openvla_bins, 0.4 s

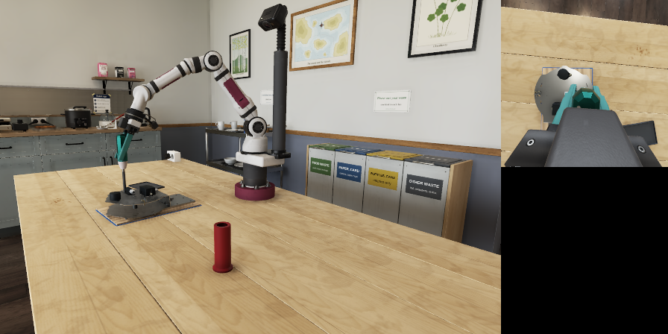R -470 -39 1141, -33 94 -7, -61 -15 78, 31. Camera 377, 1 -98 -19

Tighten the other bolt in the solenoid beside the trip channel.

128 128 128 128 128 128 1
